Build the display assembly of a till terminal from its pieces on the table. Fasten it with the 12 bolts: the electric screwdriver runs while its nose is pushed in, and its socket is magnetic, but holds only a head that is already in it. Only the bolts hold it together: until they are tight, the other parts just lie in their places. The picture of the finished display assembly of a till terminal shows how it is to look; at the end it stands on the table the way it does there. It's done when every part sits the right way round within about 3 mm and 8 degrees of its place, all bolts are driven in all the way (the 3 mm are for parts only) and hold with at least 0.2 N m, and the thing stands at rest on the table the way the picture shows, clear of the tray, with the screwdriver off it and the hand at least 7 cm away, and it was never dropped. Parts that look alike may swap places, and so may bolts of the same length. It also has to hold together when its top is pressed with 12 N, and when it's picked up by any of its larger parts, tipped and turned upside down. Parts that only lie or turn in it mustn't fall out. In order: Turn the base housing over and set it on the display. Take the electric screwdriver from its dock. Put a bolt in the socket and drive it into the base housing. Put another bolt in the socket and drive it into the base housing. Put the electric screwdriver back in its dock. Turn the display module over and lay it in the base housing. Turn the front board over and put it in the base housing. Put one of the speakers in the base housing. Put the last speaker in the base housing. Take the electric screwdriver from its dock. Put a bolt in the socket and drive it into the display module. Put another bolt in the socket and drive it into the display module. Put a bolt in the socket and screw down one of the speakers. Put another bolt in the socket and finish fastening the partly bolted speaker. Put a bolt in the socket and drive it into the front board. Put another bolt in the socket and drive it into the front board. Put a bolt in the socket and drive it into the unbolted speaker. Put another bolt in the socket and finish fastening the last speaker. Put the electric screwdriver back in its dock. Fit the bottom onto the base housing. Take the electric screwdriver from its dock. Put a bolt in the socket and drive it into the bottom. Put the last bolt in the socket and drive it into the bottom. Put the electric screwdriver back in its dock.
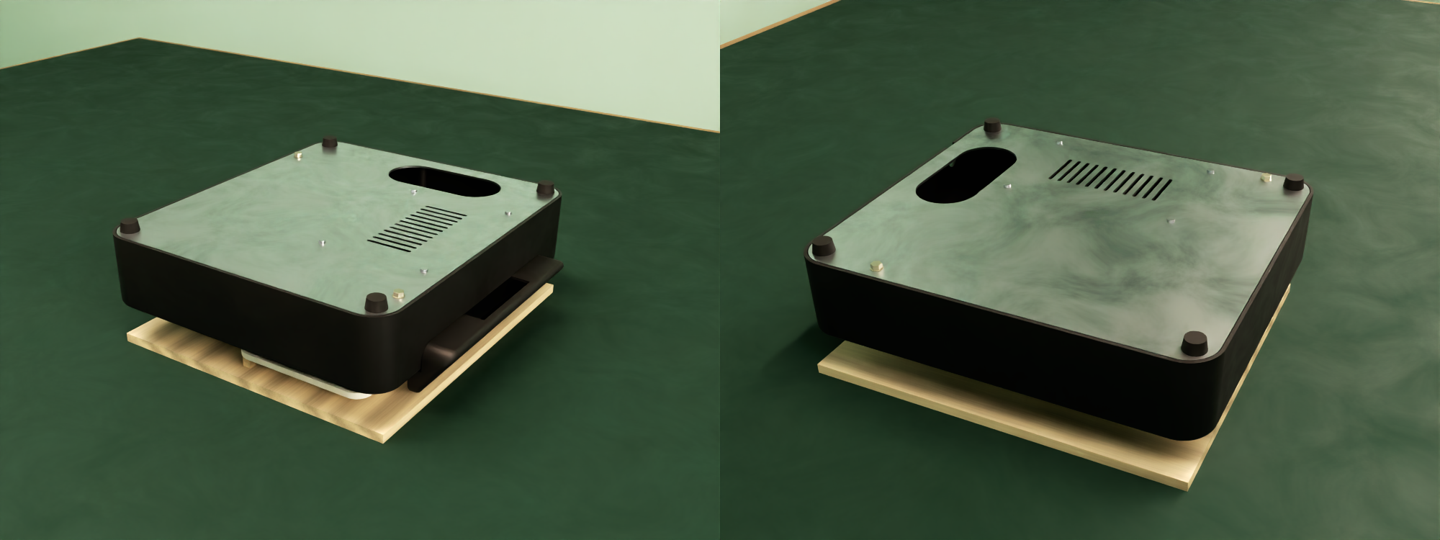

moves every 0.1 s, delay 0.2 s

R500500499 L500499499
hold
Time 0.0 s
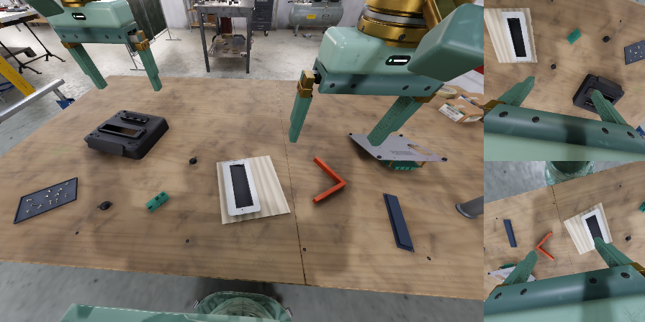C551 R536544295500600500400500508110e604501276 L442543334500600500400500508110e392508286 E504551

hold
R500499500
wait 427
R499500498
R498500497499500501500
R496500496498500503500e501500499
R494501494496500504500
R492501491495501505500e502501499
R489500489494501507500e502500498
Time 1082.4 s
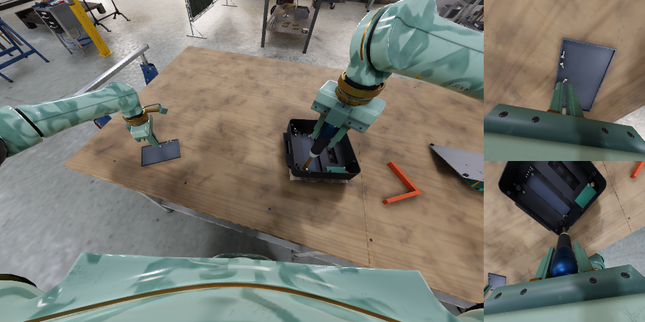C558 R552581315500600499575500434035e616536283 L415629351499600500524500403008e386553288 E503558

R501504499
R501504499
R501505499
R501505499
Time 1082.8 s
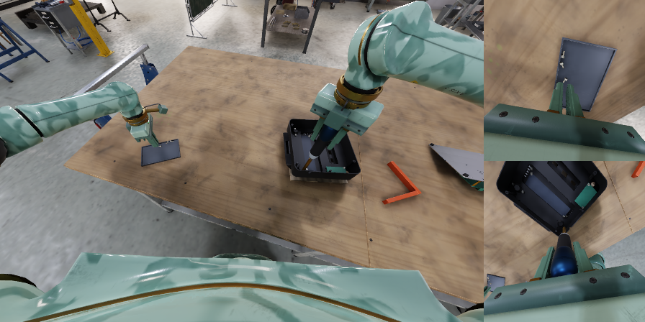C558 R552583314500600499575500434035e616537282 L415629351499600500524500403008e386553288 E503558

R500504499
R500504500
R500504499
R500504499
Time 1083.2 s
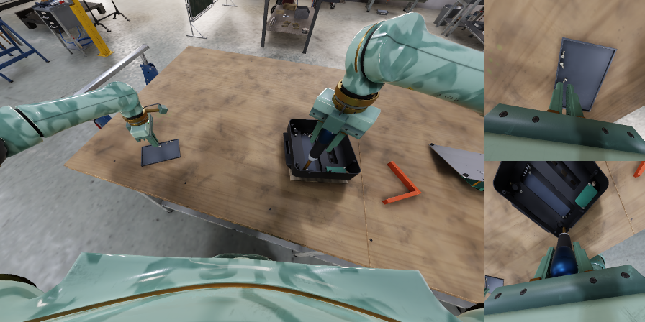C558 R552585314500600499575500434035e616539282 L415629351499600500524500403008e386553288 E503558

R500498499
R500497500
hold
hold
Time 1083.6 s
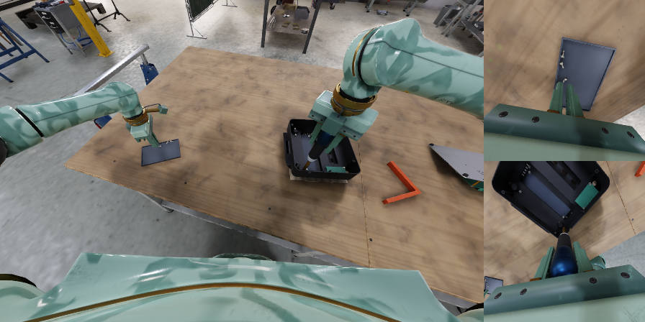C558 R552586314500600499575500434035e616540282 L415629351499600500524500403008e386553288 E503558

hold
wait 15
R500498499
R499496500
hold
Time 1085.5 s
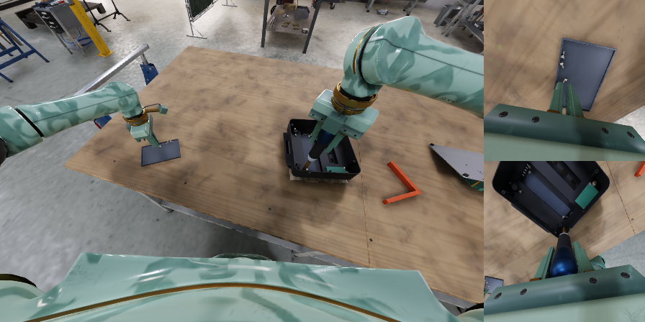C558 R552586314500600499575500434035e616539282 L415629351499600500524500403008e386553288 E503558

R500497500
R500499499
R500502498
R500504498
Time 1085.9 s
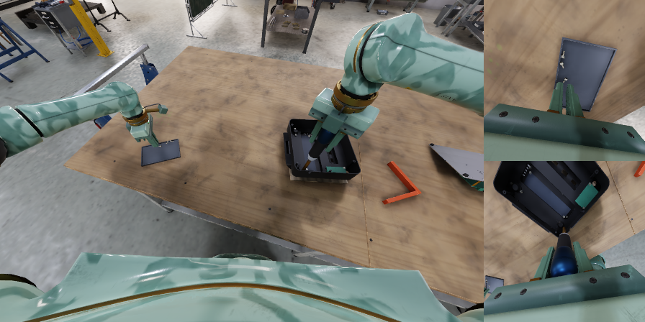C558 R552585315500600499575500434035e616539282 L415629351499600500524500403008e386553288 E503558

R500504499
R500503500
hold
R500499499
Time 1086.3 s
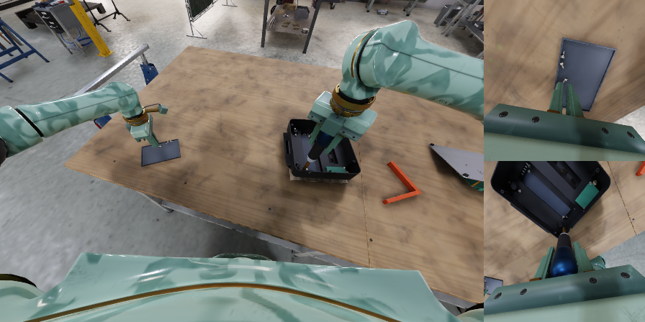C558 R552587314500600499575500434035e616540282 L415629351499600500524500403008e386553288 E503558

hold
hold
hold
hold
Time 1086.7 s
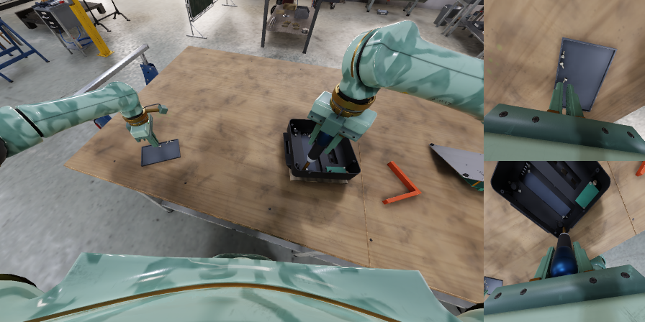C558 R552587314500600499575500434035e616540282 L415629351499600500524500403008e386553288 E503558

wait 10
R500500500
R500502500
R500503500
R500504500
hold
R500503500
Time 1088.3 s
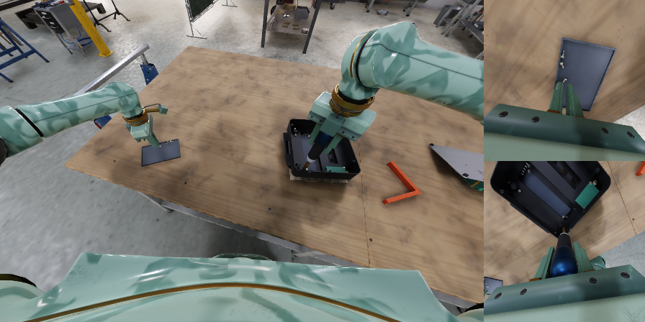C558 R552587315500600499575499434035e616540282 L415629351499600500524500403008e386553288 E503558

R500504500
hold
hold
R500503499
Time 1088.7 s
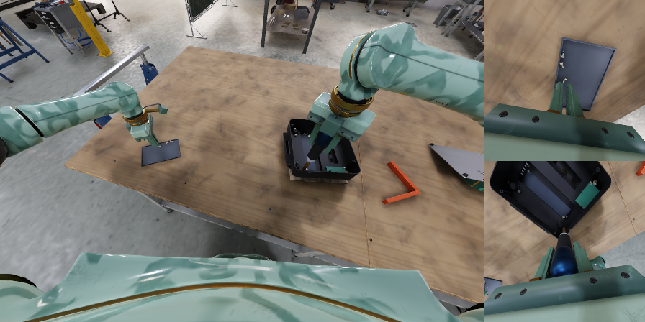C558 R552588315500600499575499434035e616541282 L415629351499600500524500403008e387553288 E503558

R500504499
hold
R500504499
hold
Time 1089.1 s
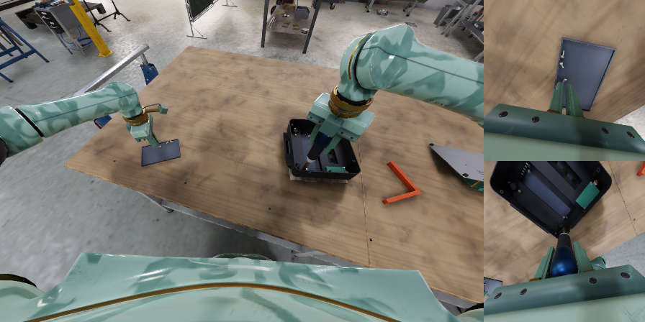C558 R552588315500600499575500434035e616541282 L415629351499600500524500403008e387553288 E503558

R500504499
hold
R500505499
hold
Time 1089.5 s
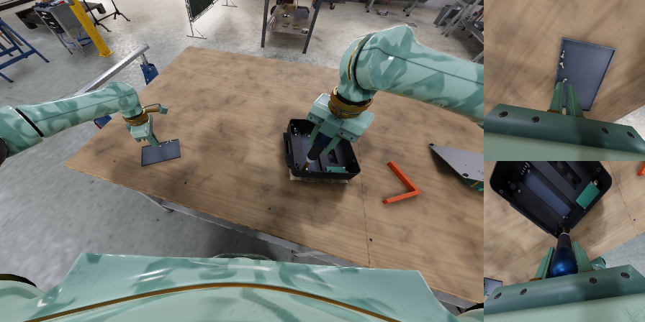C558 R552588315500600499575500434035e616541282 L415629351499600500524500403008e387553288 E503558

hold
hold
hold
Re502491499
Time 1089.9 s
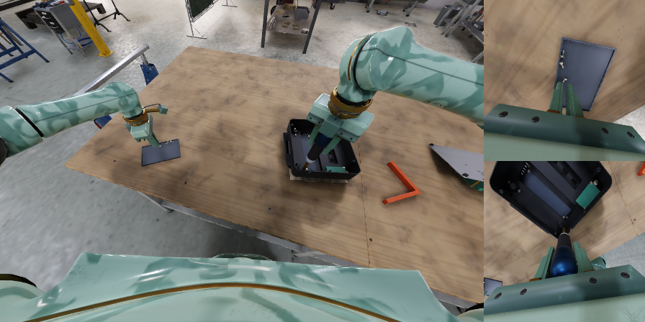C558 R552588315500600500575500434035e616541282 L415629351499600500524500403008e387553288 E503558

hold
hold
hold
hold
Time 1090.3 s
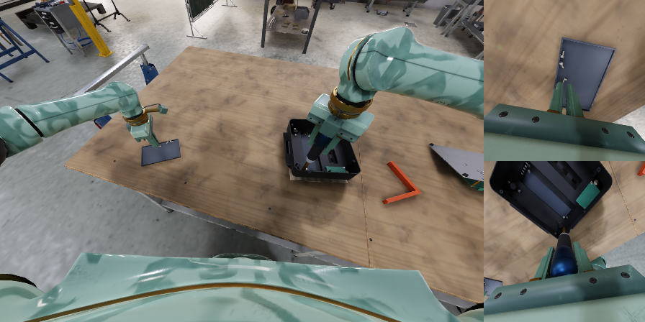C558 R552588315500600500575500434035e617538282 L415629351499600500524500403008e387553288 E503558

R500505499
hold
hold
hold
